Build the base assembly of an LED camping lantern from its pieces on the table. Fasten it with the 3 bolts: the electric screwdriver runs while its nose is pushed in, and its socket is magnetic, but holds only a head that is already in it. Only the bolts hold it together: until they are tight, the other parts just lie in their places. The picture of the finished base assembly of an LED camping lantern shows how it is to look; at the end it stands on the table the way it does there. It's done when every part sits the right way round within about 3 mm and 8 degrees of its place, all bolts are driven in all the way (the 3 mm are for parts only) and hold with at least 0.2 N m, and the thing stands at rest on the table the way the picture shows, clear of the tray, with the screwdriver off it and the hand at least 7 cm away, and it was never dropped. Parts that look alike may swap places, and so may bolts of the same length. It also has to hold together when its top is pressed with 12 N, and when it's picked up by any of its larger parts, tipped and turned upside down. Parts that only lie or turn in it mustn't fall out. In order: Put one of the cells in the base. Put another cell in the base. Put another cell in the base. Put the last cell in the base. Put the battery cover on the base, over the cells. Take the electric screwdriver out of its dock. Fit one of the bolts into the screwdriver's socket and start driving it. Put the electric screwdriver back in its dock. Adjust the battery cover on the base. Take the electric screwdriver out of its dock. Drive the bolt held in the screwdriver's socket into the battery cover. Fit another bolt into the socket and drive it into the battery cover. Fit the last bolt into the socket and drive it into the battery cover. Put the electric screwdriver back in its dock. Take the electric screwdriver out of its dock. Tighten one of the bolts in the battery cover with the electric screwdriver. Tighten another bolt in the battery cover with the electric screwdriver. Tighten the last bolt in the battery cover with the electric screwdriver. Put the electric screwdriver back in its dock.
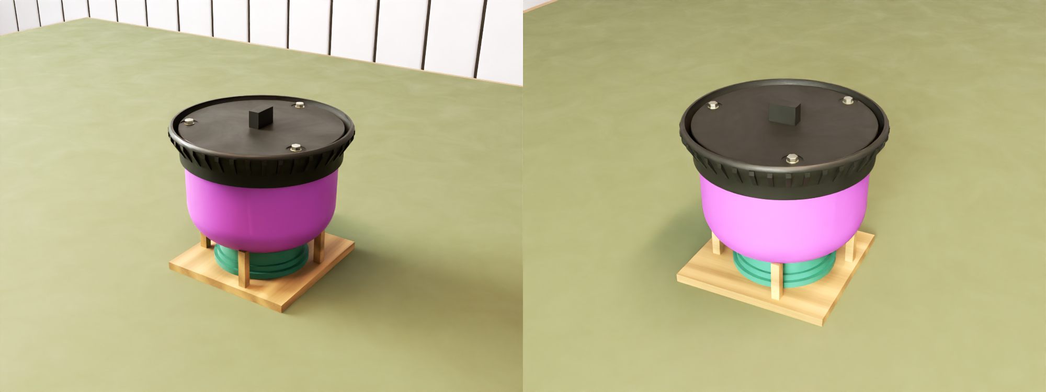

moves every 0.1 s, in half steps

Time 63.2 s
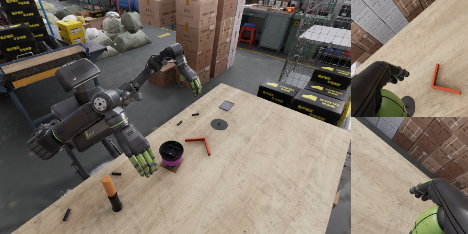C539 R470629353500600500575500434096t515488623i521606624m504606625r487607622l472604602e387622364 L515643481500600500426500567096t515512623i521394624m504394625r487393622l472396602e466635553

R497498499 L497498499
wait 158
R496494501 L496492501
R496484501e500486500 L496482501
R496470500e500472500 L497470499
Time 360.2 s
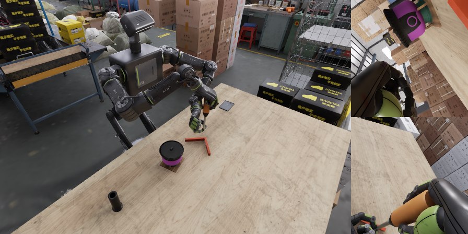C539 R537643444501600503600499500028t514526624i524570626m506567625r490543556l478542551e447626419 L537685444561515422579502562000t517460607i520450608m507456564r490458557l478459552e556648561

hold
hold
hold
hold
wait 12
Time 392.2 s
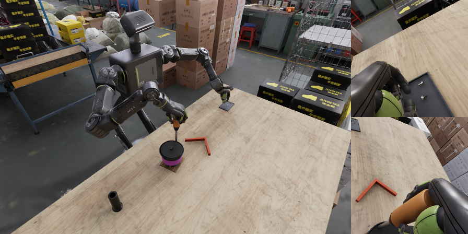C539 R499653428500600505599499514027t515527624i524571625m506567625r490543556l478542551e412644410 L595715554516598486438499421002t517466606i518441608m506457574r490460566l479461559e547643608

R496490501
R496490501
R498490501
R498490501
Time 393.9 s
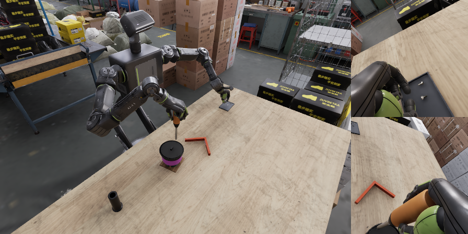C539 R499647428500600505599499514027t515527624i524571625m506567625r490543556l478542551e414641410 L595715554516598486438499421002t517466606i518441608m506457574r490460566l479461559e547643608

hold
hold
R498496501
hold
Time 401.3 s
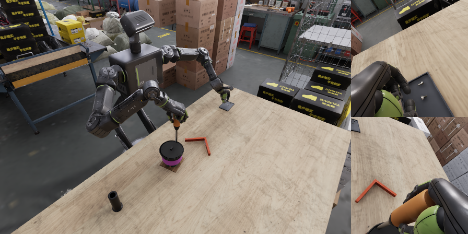C539 R500652428500600504599499514027t514527624i524571625m506567625r490543556l478542551e413643410 L595715554516598486438499421002t517466606i518441608m506457574r490460566l479461559e547643608

R497498499
hold
R497500499
R496500501
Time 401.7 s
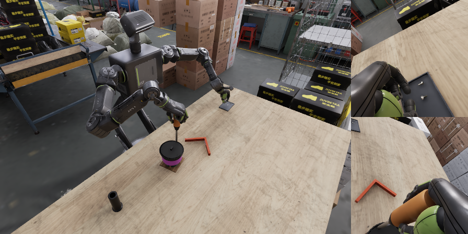C539 R500652428500600504599499514027t514527624i524571625m506567625r490543556l478542551e413644410 L595715554516598486438499421002t517466606i518441608m506457574r490460566l479461559e547643608

R496500500
hold
R498496501
hold
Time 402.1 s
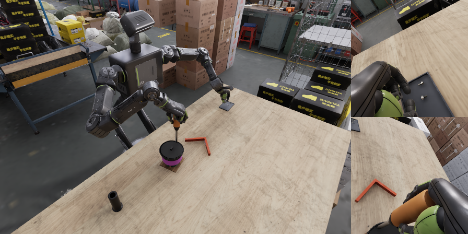C539 R499652428500600504599499514027t514527624i524571625m506567625r490543556l478542551e412644410 L595715554516598486438499421002t517466606i518441608m506457574r490460566l479461559e547643608

hold
R496496501
Rm500491497
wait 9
R498494501
hold
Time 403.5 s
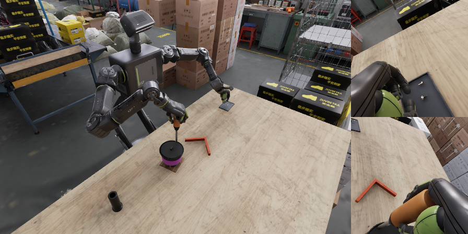C539 R499652428500600504599499514027t514527624i524571625m506567625r490543556l478542551e412644410 L595715554516598486438499421002t517466606i518441608m506457574r490460566l479461559e547643608

hold
hold
hold
R496498501
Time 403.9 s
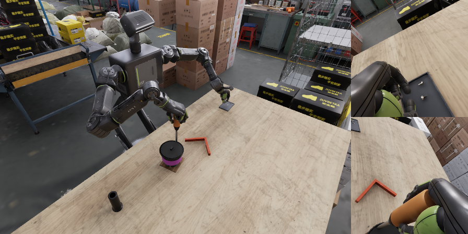C539 R500652428500600504599499514027t514527624i524571625m506567625r490543556l478542551e413644410 L595715554516598486438499421002t517466606i518441608m506457574r490460566l479461559e547643608

R496498500
R496498500
R496500500
R498496501
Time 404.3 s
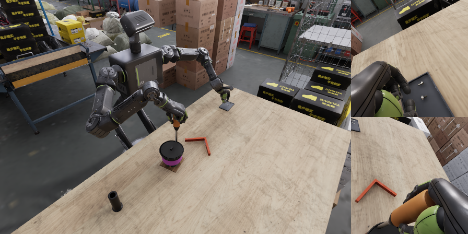C539 R499652428500600504599499514027t514527624i524571625m506567625r490543556l478542551e412644410 L595715554516598486438499421002t517466606i518441608m506457574r490460566l479461559e547643608

R498496501
hold
hold
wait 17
R496494501
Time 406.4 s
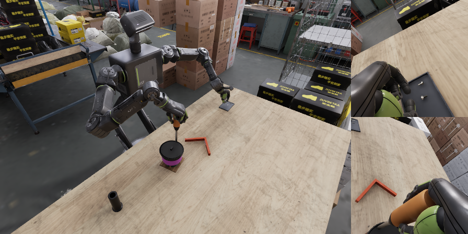C539 R499652428500600504599499514027t514527624i524571625m506567625r490543556l478542551e412644410 L595715554516598486438499421002t517466606i518441608m506457574r490460566l479461559e547643608

hold
R496492500
R496490500
R496490500
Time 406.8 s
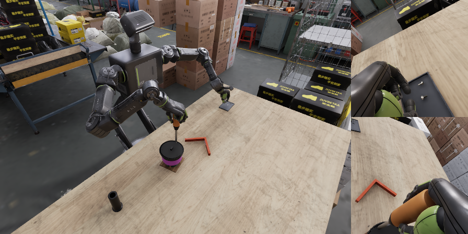C539 R499651428500600504599499514027t514527624i524571625m506567625r490543556l478542551e412643410 L595715554516598486438499421002t517466606i518441608m506457574r490460566l479461559e547643608

R498490501
hold
hold
hold
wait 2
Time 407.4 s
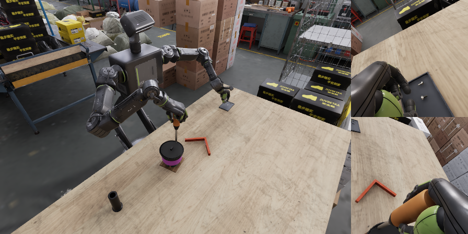C539 R499651428500600504599499514027t514527624i524571625m506567625r490543556l478542551e413643410 L595715554516598486438499421002t517466606i518441608m506457574r490460566l479461559e547643608

R497492499
R497486499m500491496
R497480499
R500478500
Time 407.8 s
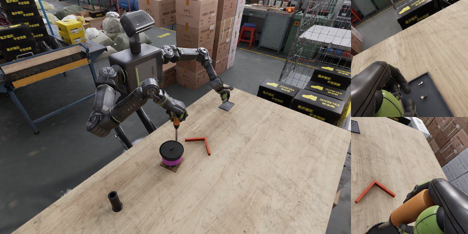C539 R499649428500600504599499514027t515527624i524571625m506567625r490543556l478542551e413642410 L595715554516598486438499421002t517466606i518441608m506457574r490460566l479461559e547643608

R500480500
hold
hold
hold
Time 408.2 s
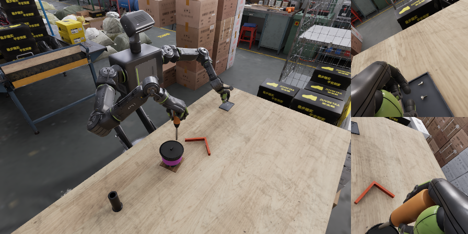C539 R500647428500600504599499514027t515527624i524571625m506567625r490543556l478542551e414641410 L595715554516598486438499421002t517466606i518441608m506457574r490460566l479461559e547643608

hold
hold
Rt501520494
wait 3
Rm500492497
hold
hold
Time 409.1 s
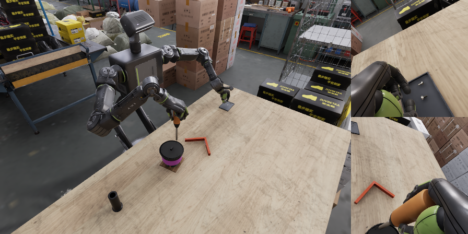C539 R500647428500600504599499514027t514527624i524571625m506567625r490543556l478542551e414641410 L595715554516598486438499421002t517466606i518441608m506457574r490460566l479461559e547643608

R496500501
R493510505
R494518507
R495516504
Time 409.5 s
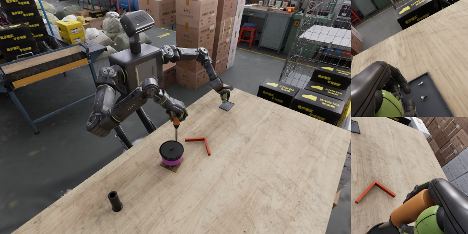C539 R499650429500600504599499514027t514527624i524571625m506567625r490543556l478542551e413643410 L595715554516598486438499421002t517466606i518441608m506457574r490460566l479461559e547643608

R497510503t502520494
hold
hold
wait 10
R496498500
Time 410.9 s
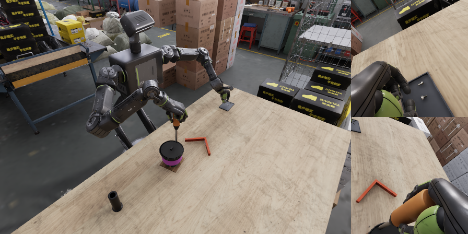C539 R499651429500600504599499514027t514527624i524571625m506567625r490543556l478542551e413644410 L595715554516598486438499421002t517466606i518441608m506457574r490460566l479461559e547643608

hold
R496498501
R496500501
hold
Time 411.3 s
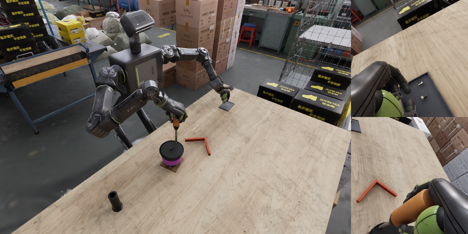C539 R499652429500600504599499514027t514527624i524571625m506567625r490543556l478542551e412644410 L595715554516598486438499421002t517466606i518441608m506457574r490460566l479461559e547643608

R497500499
hold
R497498499
R497498499
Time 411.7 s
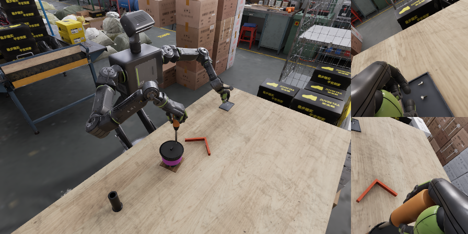C539 R499653429500600504599499514027t514527624i524571625m506567625r490543556l478542551e412644410 L595715554516598486438499421002t517466606i518441608m506457574r490460566l479461559e547643608

R497498497
R497498497
R497498497
R497500499
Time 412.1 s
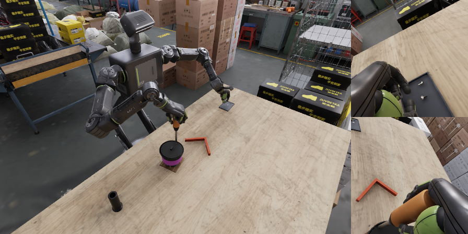C539 R499653428500600505599499514027t514527624i524571625m506567625r490543556l478542551e411644410 L595715554516598486438499421002t517466606i518441608m506457574r490460566l479461559e547643608

R498500501
hold
R498496501
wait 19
R496496501
hold
